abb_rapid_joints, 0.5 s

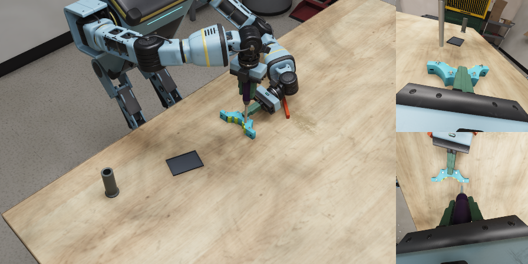R joints 130 4 -89 55 97 -97 127, 613 -25 212, 0 0 -100, 97 26 0, 29. L joints 81 24 -56 63 128 -70 90, 564 30 46, -17 -95 -24, -98 18 -1, 0. Torso joints 354. Base. Camera 1423 -960 1251, -54 47 -70, 68 73 -4
T_ROB_R: MoveAbsJ [130.2,3.9,-89.0,55.1,96.8,-96.9,126.8], vmax, fine, tool0;
T_ROB_R: g_MoveTo 29.4;
T_ROB_L: MoveAbsJ [81.0,23.6,-56.1,63.5,128.1,-69.6,90.2], vmax, fine, tool0;
T_ROB_L: g_MoveTo 0.0;
Set_torso [354.0];
Set_base [0.0,0.0,0.0];

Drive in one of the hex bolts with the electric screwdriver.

T_ROB_R: MoveAbsJ [128.3,1.4,-89.1,52.0,95.7,-95.2,126.0], vmax, fine, tool0;
T_ROB_R: g_MoveTo 0.0;
T_ROB_L: MoveAbsJ [80.9,23.5,-57.2,62.8,126.7,-69.4,90.4], vmax, fine, tool0;
T_ROB_L: g_MoveTo 0.1;
